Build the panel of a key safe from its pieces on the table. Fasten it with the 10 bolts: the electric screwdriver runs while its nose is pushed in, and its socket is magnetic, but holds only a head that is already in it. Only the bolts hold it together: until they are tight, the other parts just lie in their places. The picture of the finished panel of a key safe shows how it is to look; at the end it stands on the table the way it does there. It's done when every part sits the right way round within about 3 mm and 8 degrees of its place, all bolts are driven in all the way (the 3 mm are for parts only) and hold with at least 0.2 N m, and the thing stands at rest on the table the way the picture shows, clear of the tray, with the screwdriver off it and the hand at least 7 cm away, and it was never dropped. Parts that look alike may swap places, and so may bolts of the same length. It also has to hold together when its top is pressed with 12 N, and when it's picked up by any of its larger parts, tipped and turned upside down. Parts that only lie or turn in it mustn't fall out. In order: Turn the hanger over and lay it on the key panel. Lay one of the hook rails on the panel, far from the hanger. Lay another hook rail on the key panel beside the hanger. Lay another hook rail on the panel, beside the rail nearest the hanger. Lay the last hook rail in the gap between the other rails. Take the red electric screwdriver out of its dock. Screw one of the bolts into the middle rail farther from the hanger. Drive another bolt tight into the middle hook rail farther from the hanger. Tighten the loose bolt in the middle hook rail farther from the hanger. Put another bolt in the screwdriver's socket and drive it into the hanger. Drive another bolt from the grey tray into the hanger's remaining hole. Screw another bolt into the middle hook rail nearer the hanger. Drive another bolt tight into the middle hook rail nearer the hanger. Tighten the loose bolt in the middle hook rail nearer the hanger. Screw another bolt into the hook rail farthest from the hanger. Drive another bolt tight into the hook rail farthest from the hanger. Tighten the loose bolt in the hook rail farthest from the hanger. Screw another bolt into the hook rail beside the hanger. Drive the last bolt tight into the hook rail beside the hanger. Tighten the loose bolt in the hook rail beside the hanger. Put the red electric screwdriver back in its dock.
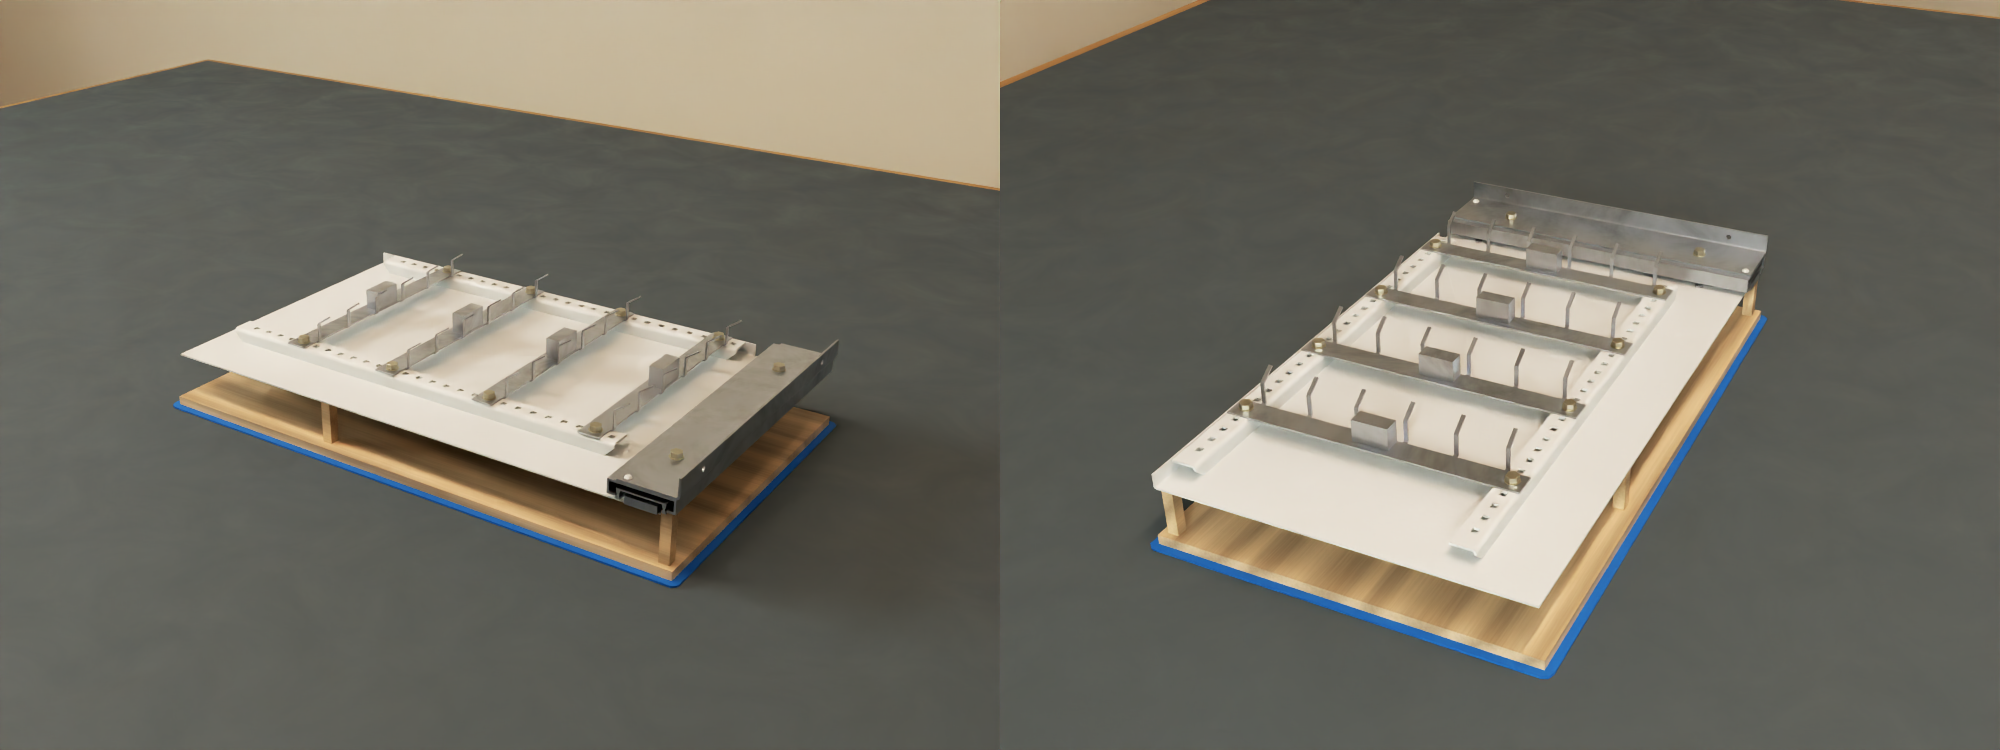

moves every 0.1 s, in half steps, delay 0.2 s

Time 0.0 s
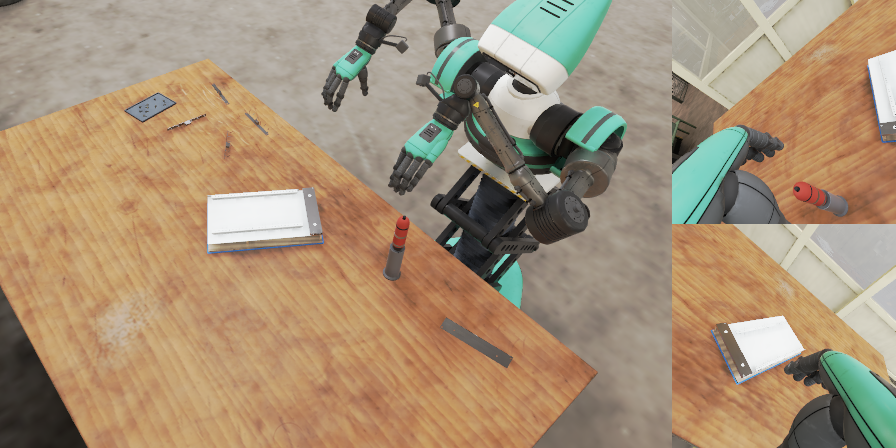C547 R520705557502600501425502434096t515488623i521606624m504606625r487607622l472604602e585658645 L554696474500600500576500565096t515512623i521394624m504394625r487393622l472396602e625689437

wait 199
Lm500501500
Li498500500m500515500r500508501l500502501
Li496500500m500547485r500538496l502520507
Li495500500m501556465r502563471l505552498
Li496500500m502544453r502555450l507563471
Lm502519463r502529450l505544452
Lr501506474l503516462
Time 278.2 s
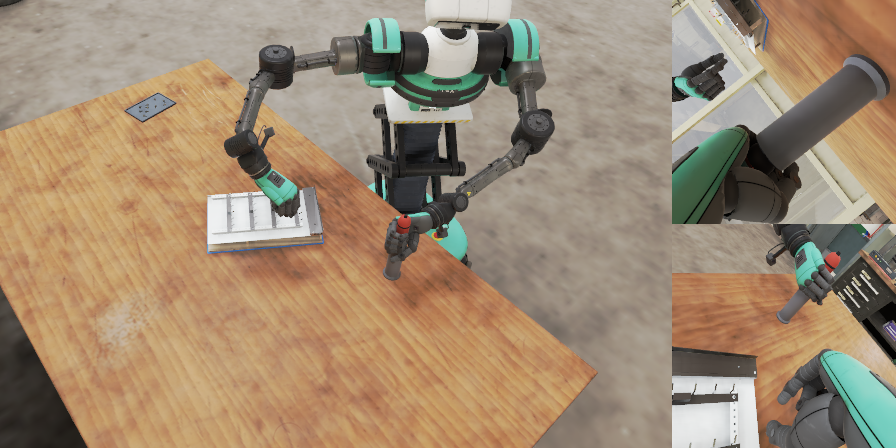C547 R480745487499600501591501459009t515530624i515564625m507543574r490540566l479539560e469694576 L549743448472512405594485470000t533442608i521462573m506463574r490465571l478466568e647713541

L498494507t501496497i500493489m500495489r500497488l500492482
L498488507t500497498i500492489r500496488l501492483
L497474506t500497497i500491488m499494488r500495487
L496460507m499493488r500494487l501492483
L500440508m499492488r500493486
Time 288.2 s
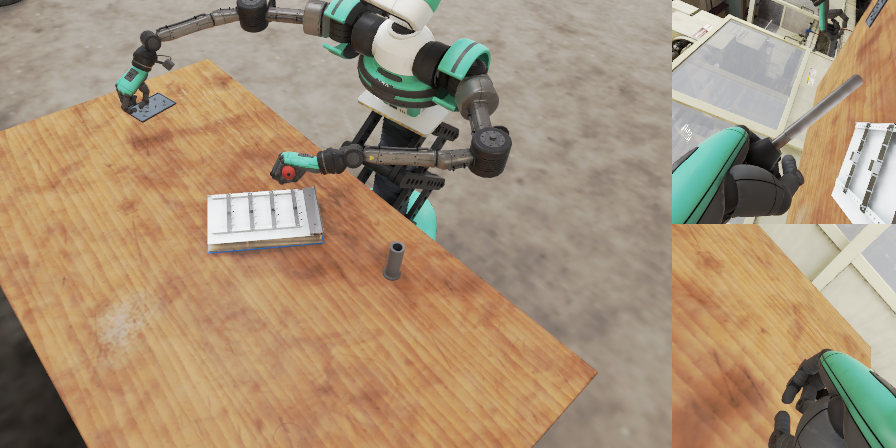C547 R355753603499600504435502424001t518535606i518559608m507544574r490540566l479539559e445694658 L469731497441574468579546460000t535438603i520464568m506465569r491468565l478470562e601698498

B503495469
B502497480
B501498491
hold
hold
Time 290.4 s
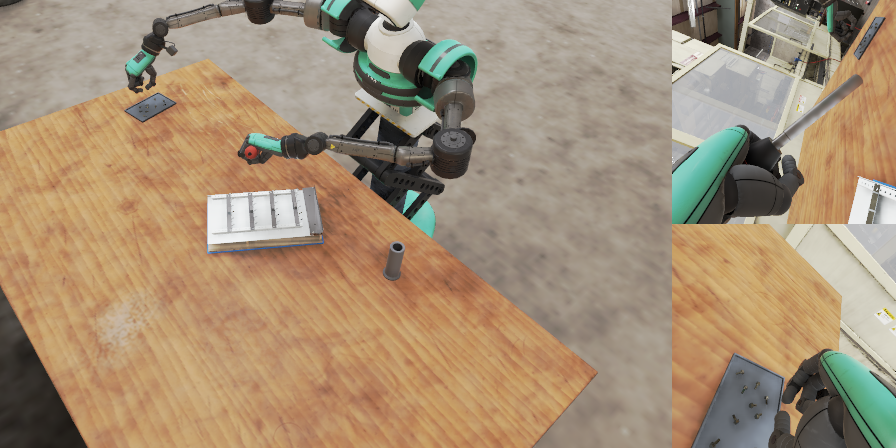C547 R351760636499600503425502434001t518535606i518559608m507544574r490540566l479539559e448697675 L450731513437574477573546450000t535438603i520464568m506465569r491468565l479470563e580698496

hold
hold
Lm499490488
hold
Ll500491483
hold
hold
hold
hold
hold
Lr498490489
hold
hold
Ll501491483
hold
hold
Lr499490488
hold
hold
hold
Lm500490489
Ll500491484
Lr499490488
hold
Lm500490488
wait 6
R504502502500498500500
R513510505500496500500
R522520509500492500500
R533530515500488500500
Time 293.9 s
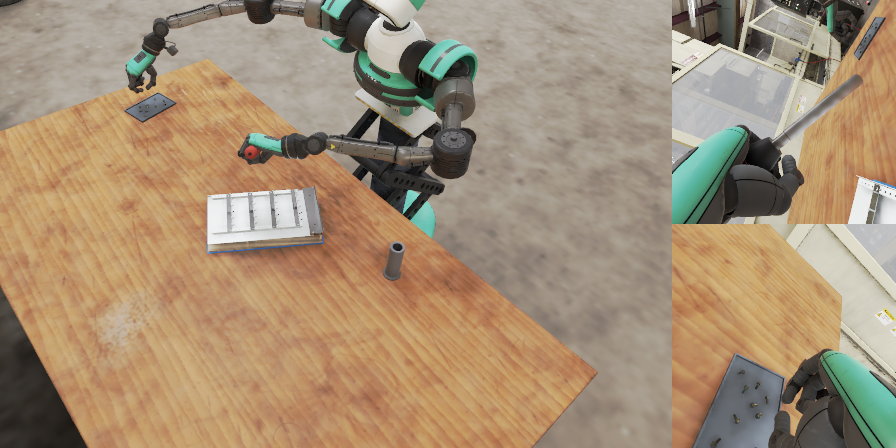C547 R351760636499600503425502433001t518535606i518559608m507544574r490540566l479539559e448697675 L450731513437574477573547450000t535438603i520464568m506464569r491468565l479470563e580698496

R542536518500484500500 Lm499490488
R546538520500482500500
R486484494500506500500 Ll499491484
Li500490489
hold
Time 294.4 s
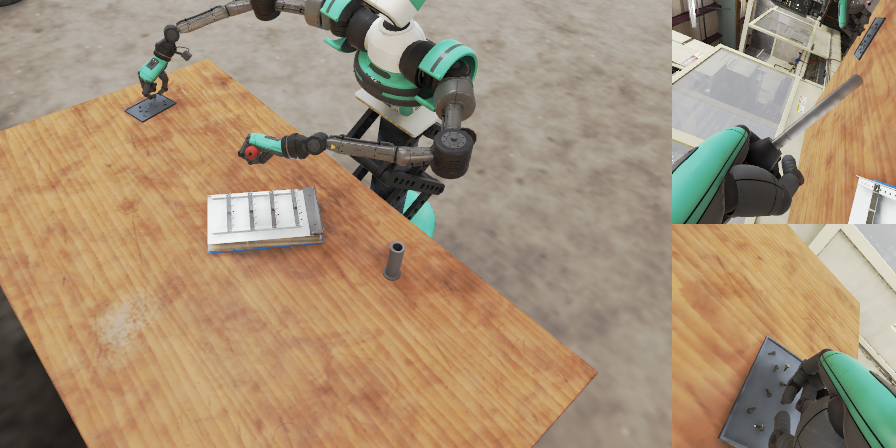C547 R360769640499600504433502425001t518535606i518559608m507544574r490540566l479539559e451699684 L450731513437574477573547450000t535438603i520464568m505464569r491468565l478470563e580698496

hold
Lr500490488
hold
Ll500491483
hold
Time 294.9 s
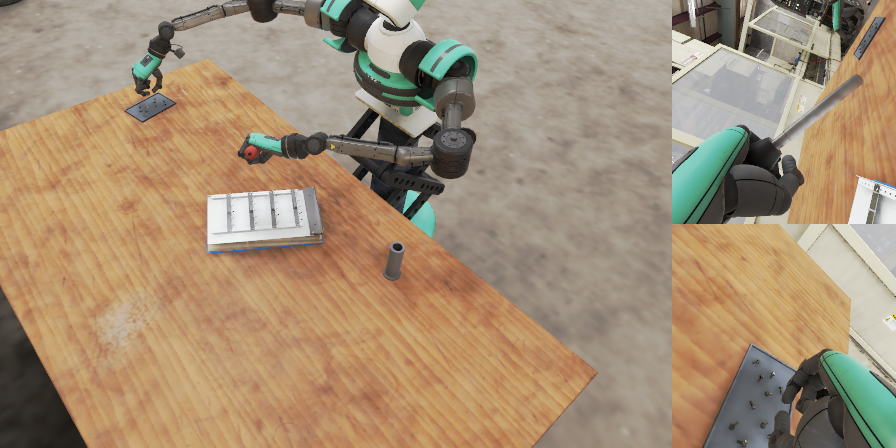C547 R355764638499600504429502430001t518535606i518559608m507544574r490540566l479539559e450698680 L450730513437574477573547450000t535438603i520464568m505464569r491468565l478470563e580698496

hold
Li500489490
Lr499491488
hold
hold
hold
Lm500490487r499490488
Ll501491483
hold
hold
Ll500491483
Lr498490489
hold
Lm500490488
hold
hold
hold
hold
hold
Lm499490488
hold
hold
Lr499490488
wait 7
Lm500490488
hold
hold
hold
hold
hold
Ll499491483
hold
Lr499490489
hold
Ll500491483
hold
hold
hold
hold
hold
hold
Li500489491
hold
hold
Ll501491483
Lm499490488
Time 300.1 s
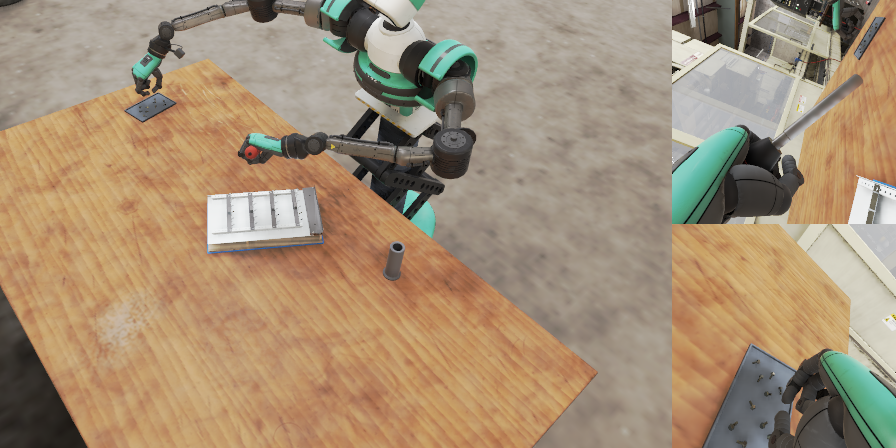C547 R355764638499600504429502430001t518535606i518559608m507544574r490540566l479539559e450698680 L450731513437574477573547450000t535438603i520463568m505464569r491468565l479470563e580698496

Li500489490
hold
hold
Ll500491483
hold
hold
Lr499490488
hold
hold
hold
hold
hold
Lm500490488
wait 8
Ll499491483
hold
hold
hold
hold
hold
Ll500491483
hold
R501500501
R508506503500496500500
R518514508500492500500
R532524514499488499500
R540530517499484499500
R536534515499486499500
R522532509500492500500
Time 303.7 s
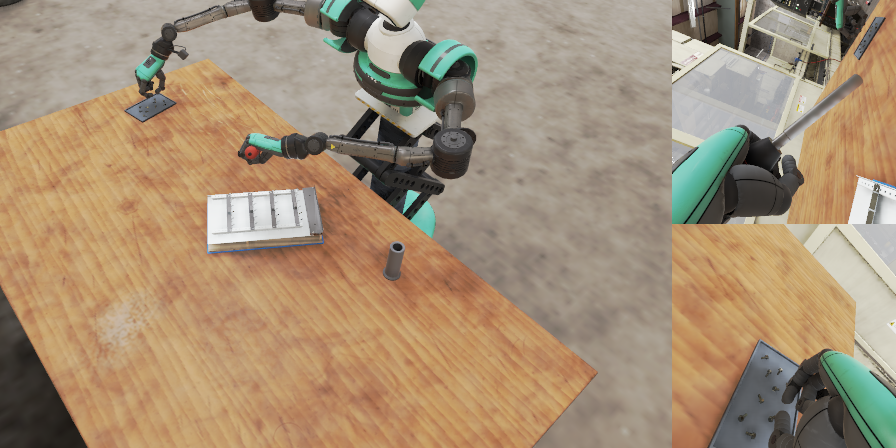C547 R358767639499600504432502427001t518535606i518559608m507544574r490540566l479539559e451699683 L450731513437574477573547450000t535438603i520464568m506464569r491468565l478470563e580698496

R510526505500496500500
R504516502 Ll501491483
R501508501
hold
hold
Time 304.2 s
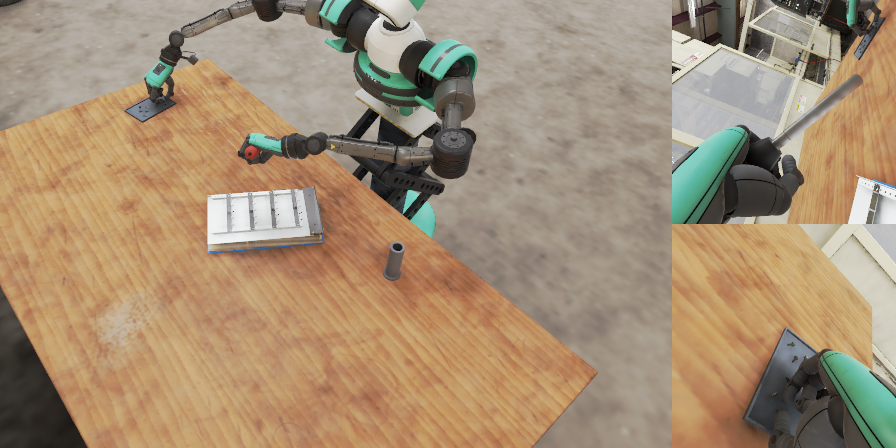C547 R363774641499600503438502422001t518535606i518559608m507544574r490540566l479539559e453700687 L450731513437574477573547450000t535438603i520464568m506464569r491468565l478470563e580698496

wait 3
R501500501
R503502503 Lr499491488l500491483
Li499490489
hold
R500500500
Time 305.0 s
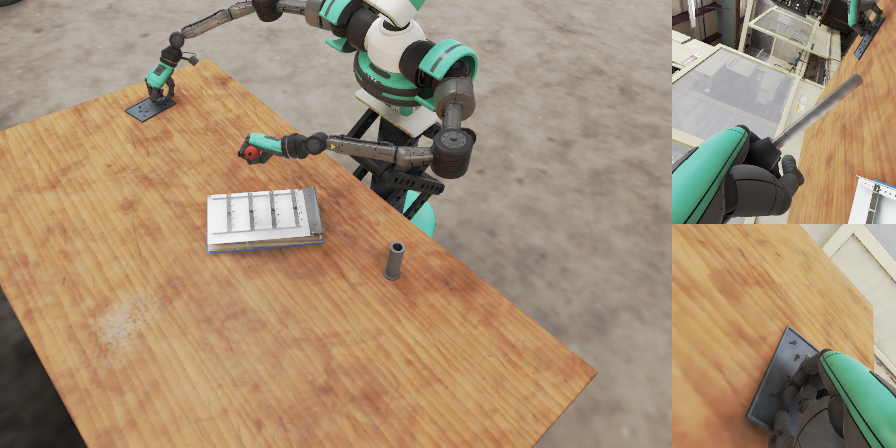C547 R364775642499600503438502422001t518535606i518559608m507544574r490540566l479539559e453701687 L450731513437574477573547450000t535438603i520464568m506464569r491468565l479470563e580698496

R500502500t500506500i501495500
hold
Ri501495500
Rt500503500i500495500 Li500489490
Rt500503500 Lm499490489
R501500501t500499499i500499499
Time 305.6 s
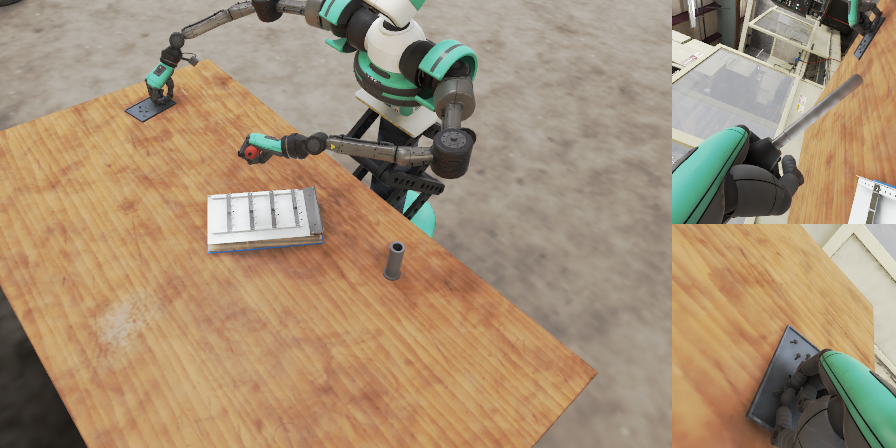C547 R363775642499600503437502422000t518540607i519554608m507544574r490540566l479539559e453701686 L450731513437574477573547450000t535438603i520464568m506465569r491469564l478470563e580698496

R501502501t501502497i501497497m500500498r500501498l500500499
Rm500500497r500500497l500500497
hold
Rt500503499i500497499m500500497r500500497 Lr499490489
Rm500500497r500500497l501501498
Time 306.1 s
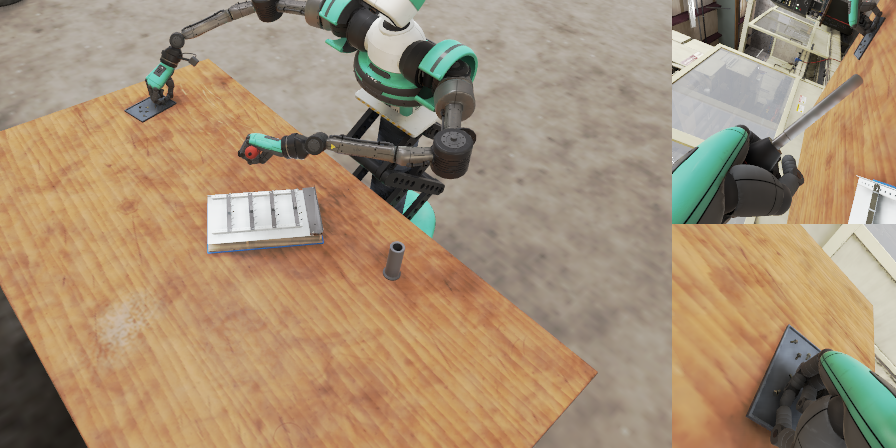C547 R364775642499600503437502422000t518540606i519553607m507544573r490540565l479539558e453701686 L450731513437574477573547450000t535438603i520464568m505464569r491469564l478470563e580698496

R500502500m500500497l501501498 Lm500490488l499492483
Rm500500497r500501498l500501498
Rm500500497r500501498
hold
Rr500501499l500500499 Ll500491483
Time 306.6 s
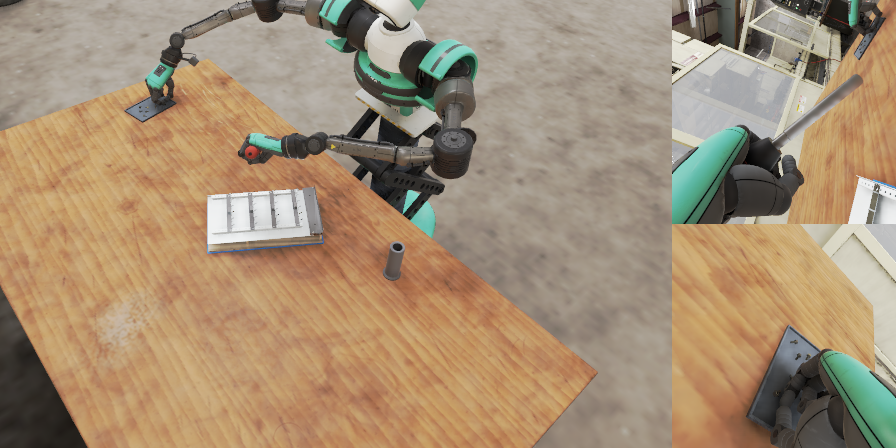C547 R364775642499600503437502422000t518540606i519552608m507544568r490540561l479540555e453701686 L450730513437574477573547450000t535438603i520464568m505464569r491468565l478470562e580698496

Rr500501499
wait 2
R501500501 Ll501491483
R501496501
R501492501
R501484501
R501478501
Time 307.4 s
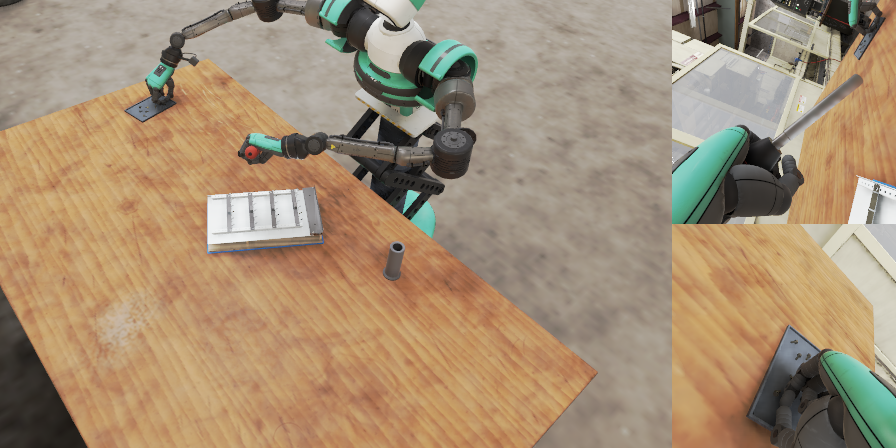C547 R364775642499600503438502422000t518540606i519553608m507544566r490542559l478540553e453701687 L450731513437574477573547450000t535438603i520464568m505464569r491468565l478470563e580698496

R500470500
R500468500
R500466500
R499470501
R500478500
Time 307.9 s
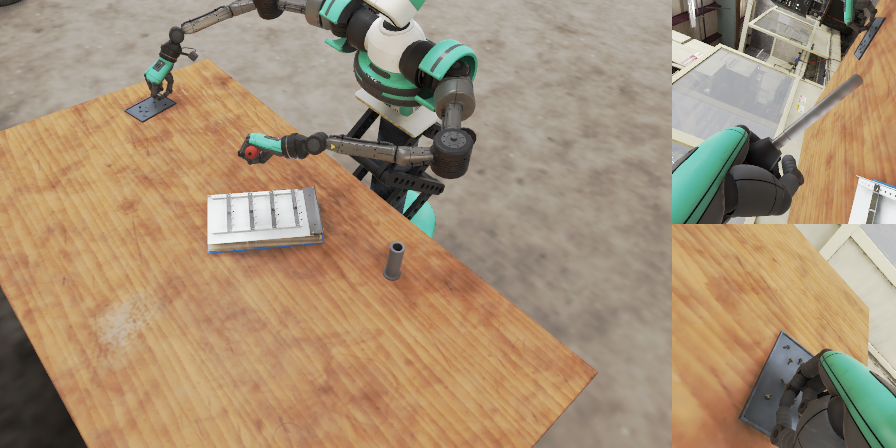C547 R364770642499600503437502422000t518540606i519553608m507544566r490542559l478540553e454699688 L450730513437574477573547450000t535438603i520464568m505464569r491468565l478470563e580698496

hold
hold
hold
Ll500491483
hold
hold
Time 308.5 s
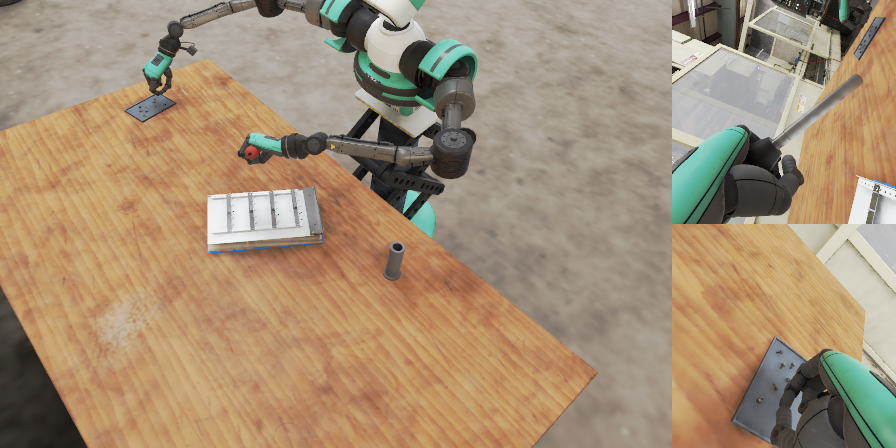C547 R364766642499600503437502422000t518540606i519553608m507544566r490542559l478540553e454698689 L450731513437574477573547450000t535438603i520464568m505464569r491468565l478470563e580698496

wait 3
Lr498490489
Ri501497498
hold
hold
Rt499503499
Lm499491487
R507500496501494501500 L501494501
R516500485501482504500t500502499 L501490501
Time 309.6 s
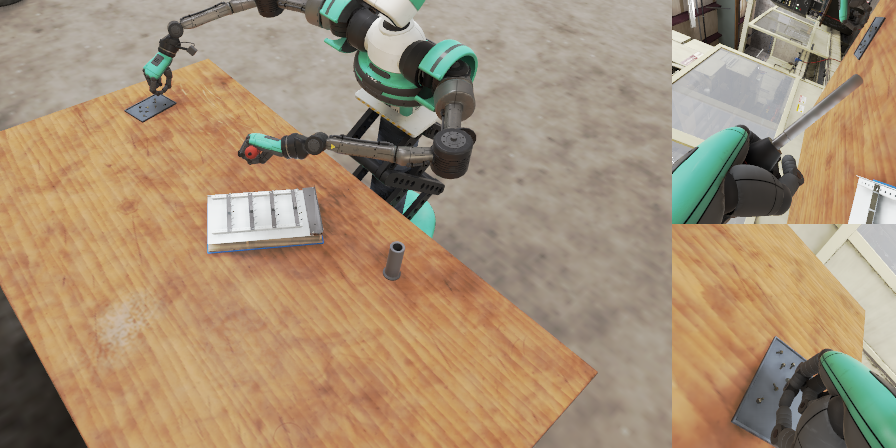C547 R364766642499600503437502422000t518540606i519553608m507544566r490542559l478540553e454698689 L450731513437574477573547450000t535438603i520464568m505464569r490468565l478470563e580698496

R534502471503466506500 L497490506r499490488
R548504458504450507500 L493494510
R558504454504440507500 L484500515m500490488
R560504453503436509500 L477504519
R558504454503436509500 L468514527i501489490
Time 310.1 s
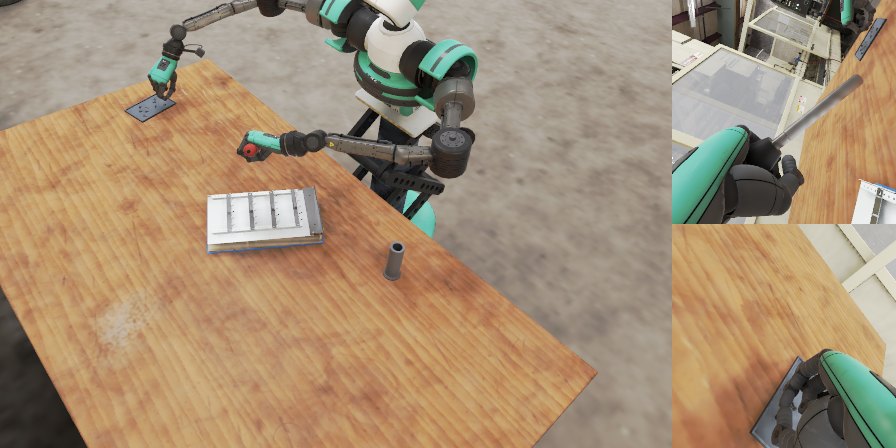C547 R371766635493600505460502408000t517540606i519553608m507544566r490542559l478540553e455698690 L449729514437574477573546450000t535438603i520464568m505465569r491468565l478470563e579698496

R557506452501438510500 L463526534
R557506452500438511500 L459532538
R558506454498436510500 L458534540499500501500
R560504455497436508500e492500486 L456534541r499490489
R560504455497438508500 L456534541
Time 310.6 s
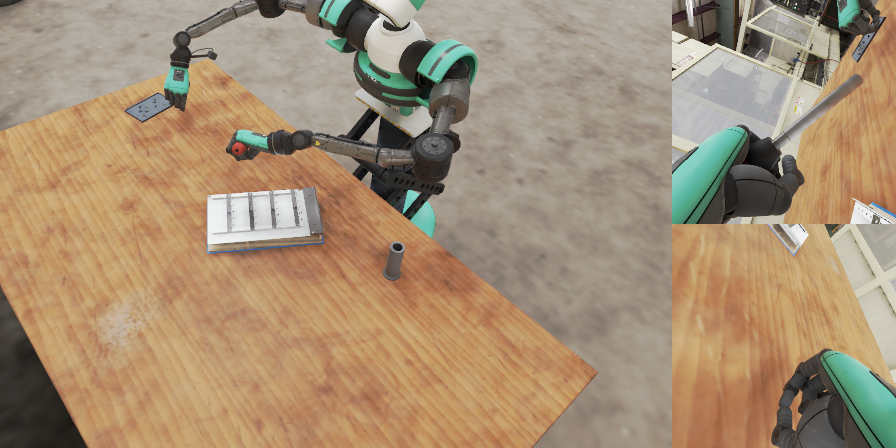C547 R385768623482598499514502401000t517540606i519553608m507544566r490542559l478540553e455699690 L439735522437574477573546450000t535438603i520464568m505465569r491468565l478470563e570704499

R558502451495438510500 L456534541i500489490
R558506451494436508500t501503499 L458536540
R557504450493436507500 L455536539
R557506452493438507500 L453536541
R555506454493438507500t501502499 L455534542
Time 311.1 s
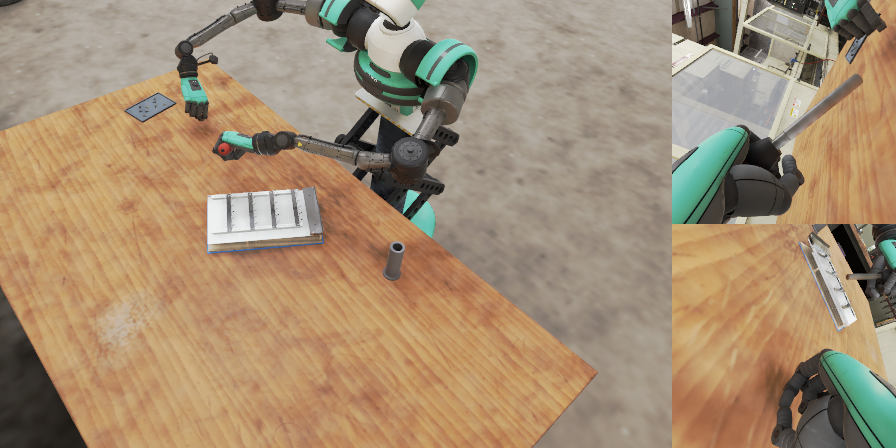C547 R399769611478596484565502424000t517540606i519553608m507544566r490542559l478540553e453700686 L428745532437574476573546449000t535438603i520464568m505465569r491468565l478470563e558714506

R555504454491438505500e483506461 L455534542499500501500
R554504455490438504500 L455534542l499491483
R551504455490438504500 L453534541
R544506462491446503500 L458532540
R535508467494456500500 L465530541499502501500
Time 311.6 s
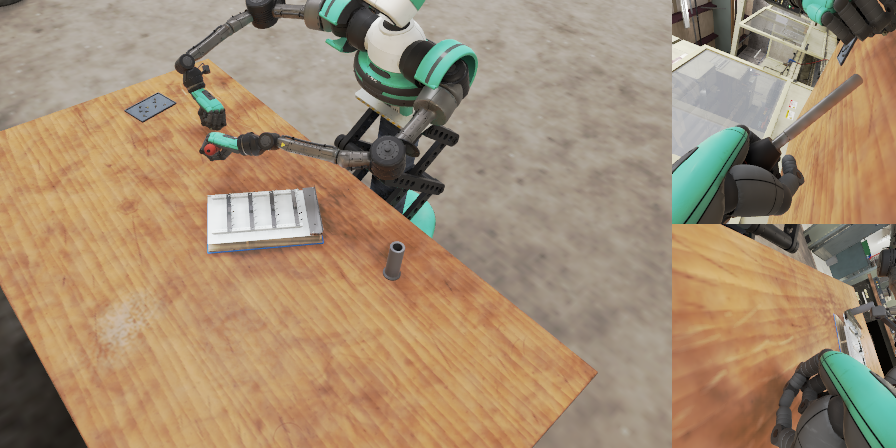C547 R413770599487593467595502468000t518540606i519553608m507544566r490542559l478540553e449703678 L416754542436573476573546449000t535438603i520464568m505465569r491468565l478470562e546721517

R523512478497472500500 L472526540i499489490l500491483
R513516488 L477522537
R504514499 L486518532
R501506501500500500500 L496514528
L501510521
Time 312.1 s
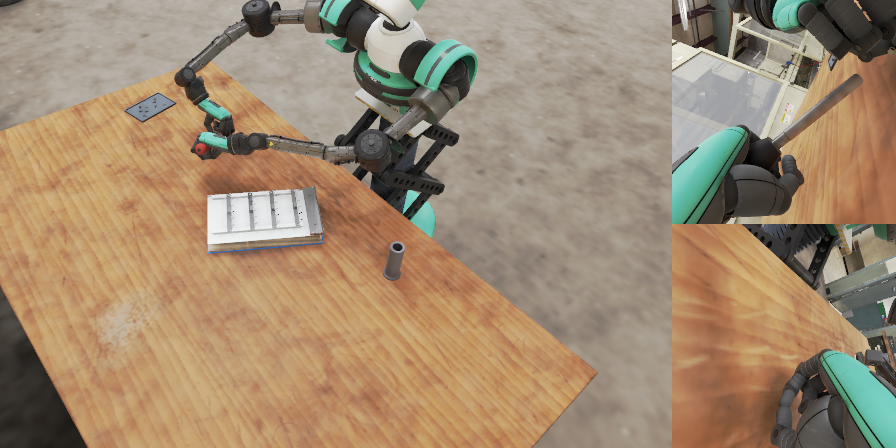C547 R420774592496592461600502495000t518540606i519553608m507544566r490542559l478540553e447706669 L408762552436573476572547448000t535438603i520464568m505465569r491468565l478470562e538725529

L504508519
L504506516
L504504513
L503504509l501491483
hold
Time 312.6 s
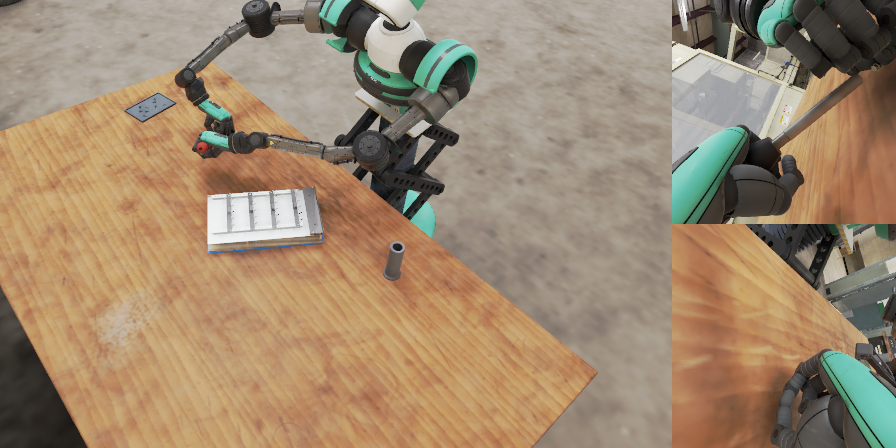C547 R420774592496592461600502495000t518540606i519553608m507544566r490542559l478540553e447706669 L408765557436573476572547448000t535438603i520464568m505465569r491468565l478470562e537729533

hold
Li500489490
R500500500
hold
hold
Ll500491483
hold
hold
Lm500490489
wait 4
Rt501504498i501495497r500500499 L503498503i501489490
Rt501505498m500501498r500501498l500501499 L504502507
Rl500501498 L504506510m499490488
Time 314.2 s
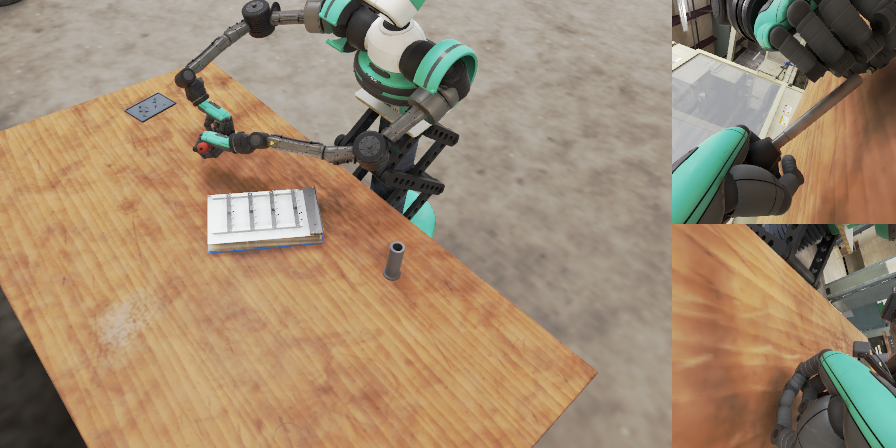C547 R420774592496592461600502495000t518540606i520553608m507544566r490542559l478540553e447706669 L408766557436573476572547448000t535438603i520464568m506464569r491468565l478470562e537730534

R501496501i500494496m500501498r500501498 L504506510
Rt501505497m500500498 L503504509
L503502509e500504503
R501500499 L501504507e499500501
L501504510e497498500
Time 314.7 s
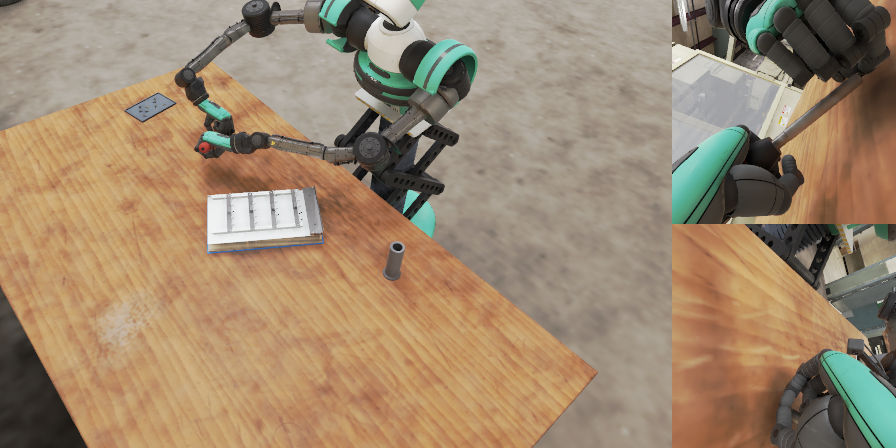C547 R420774592496592461600502495000t518540607i519553608m507545564r490543557l478541551e447706669 L409767559436573476572547448000t535438603i520463568m505464569r491468565l478470562e538732535

Rt499505497 L501504510e497498503
Ri501495497 L501502510i500489490e497498503
L501504510e497498503
L501504510l500491484e497498503
R500494497494498503500 L501504510m500490488e498500504
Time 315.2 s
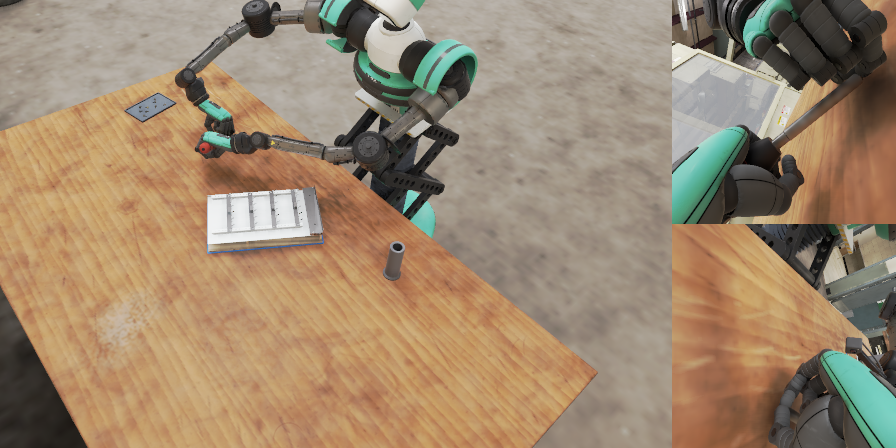C547 R420774593496592461600502495000t520540607i519552608m507545563r490543556l478541551e447706669 L408768560436573477572547449000t535438603i520463568m505464569r491468565l478470562e537732535

R500494497484490507500 L503502509499500501500e500500503
R500494497478488509500t498505497
R500494497474490508500
R502496496477500502500
R499498496488512492500
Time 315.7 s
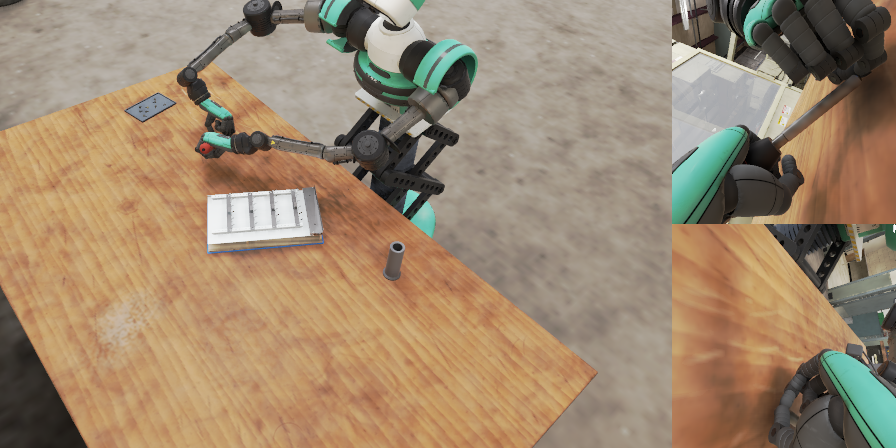C547 R420774593495589454600505500000t520540607i519552608m507545563r490543556l478541551e448706672 L408769561436573477572547449000t535438603i520463568m505464569r491468565l478470562e537731535

R500496494495518488500t498505497
R499494493497512491500 L501498504
L501496501
L503494500
L503494500
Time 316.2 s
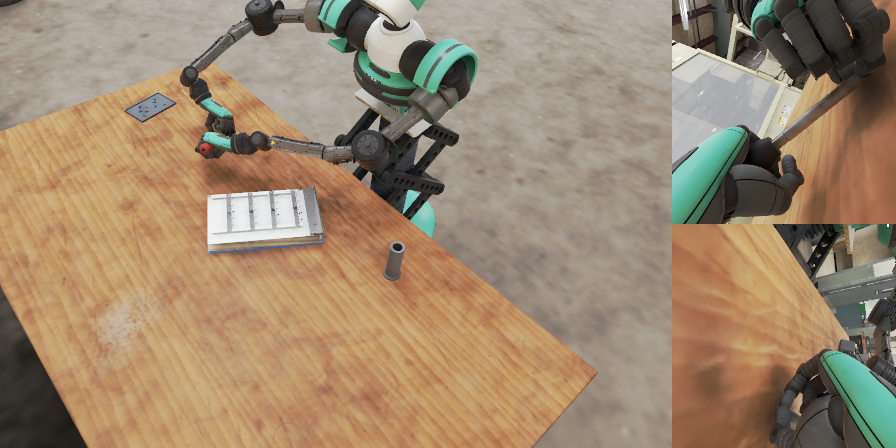C547 R420774592495584446600501492000t519540607i519552608m507545563r490543556l478541551e449708675 L408769561436573477572547449000t535438603i520463568m505464569r491468565l478470562e537731535

Ri501494497 L501494499i499489490
L501494499
hold
L501496501
hold
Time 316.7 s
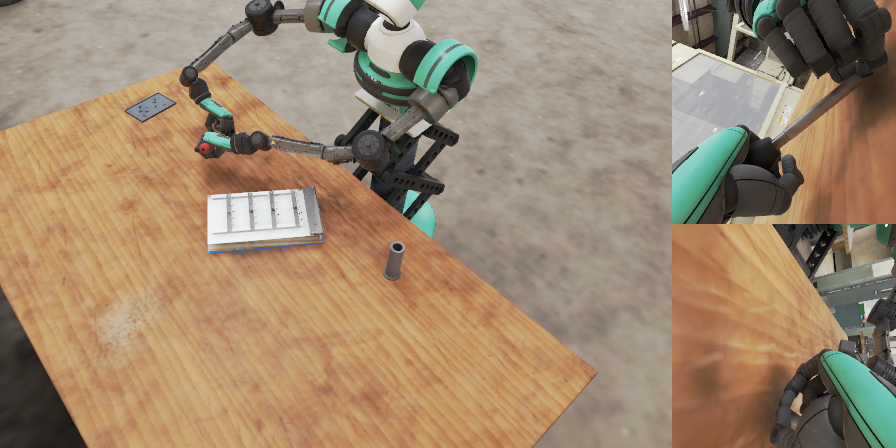C547 R420774592495584445600501492000t518540607i519552608m507545563r490543556l478541551e449708675 L408768560436573476572547449000t535438603i519463568m505464569r491468565l478470562e537730535

Lt500498499
Rt499504498i501495497
Rt499503498i501496497
Rm500500501r499500500 L503496500t500497499i500490490
Rt499502499i501497498m500500503r500499501l501500501 L501496499
Rm500500504r500499502l501499502 L500494494
Rt499501500i500498499r500499503l501499503 L499492490
R501500501m500499503r500499503l500499503 L500490486
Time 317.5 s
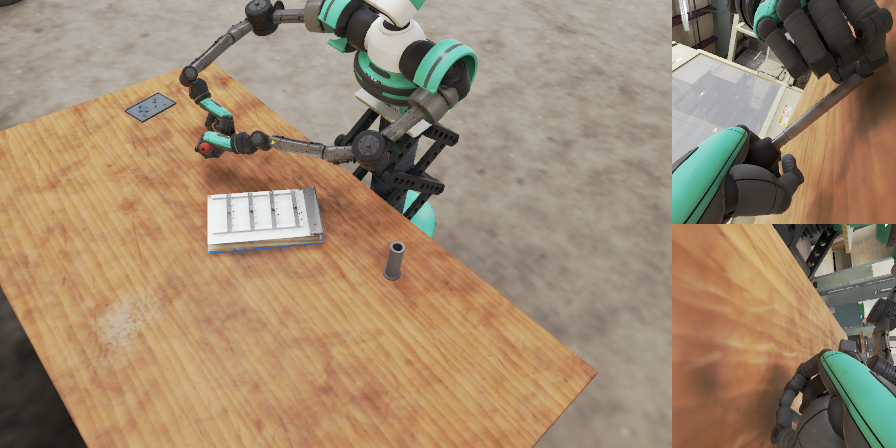C547 R420774592495583445600501492000t518540606i519553608m507544564r490542557l478541552e449708675 L408768560435573476572547449000t535437603i520463568m505464569r491468565l478470562e537730534

Rm499499503r500499503l500499503 L500490486m500491487
Rm499499503r500499503 L500492489
Rt501501499m500500503 L502494493i501490490
Rl500500501
Rr500500501
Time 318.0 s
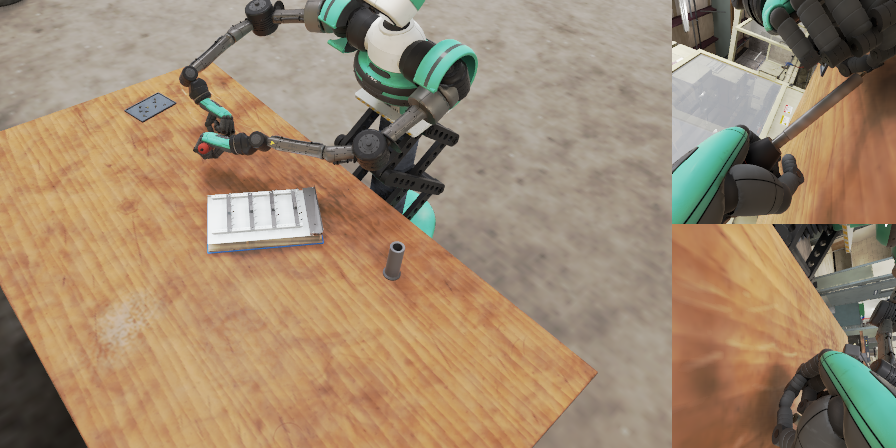C547 R420774592495584445600501492000t517541606i519552608m506543569r490541562l479540556e449708675 L408766557435572476572547449000t535437604i520463568m506464569r491468565l478470562e537728533

hold
hold
hold
hold
Lm499490488
hold
Li500490490
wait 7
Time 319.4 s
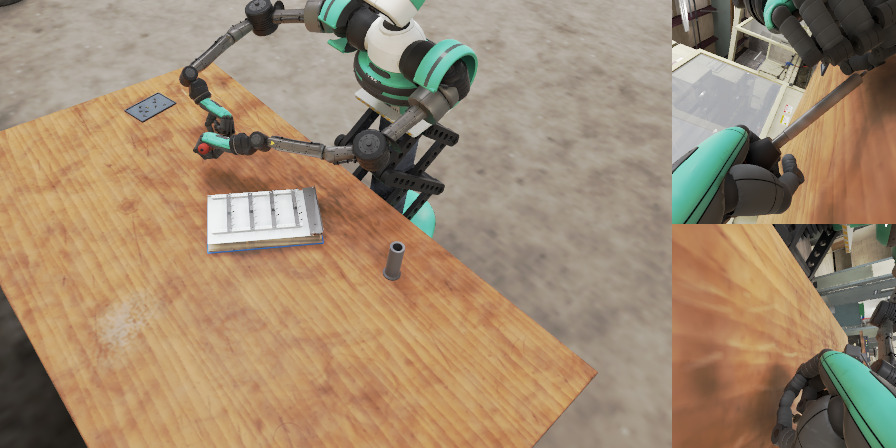C547 R420774592495584445600501492000t517541606i519552608m507543571r490541563l478540557e449708675 L408766557435572476572547449000t535437604i520463568m505464569r491468565l478470562e537728532

hold
hold
Lm500490488
hold
hold
hold
hold
Li499490489
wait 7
Li500490490
hold
hold
hold
hold
hold
hold
Ll500491485
hold
hold
Li501490490
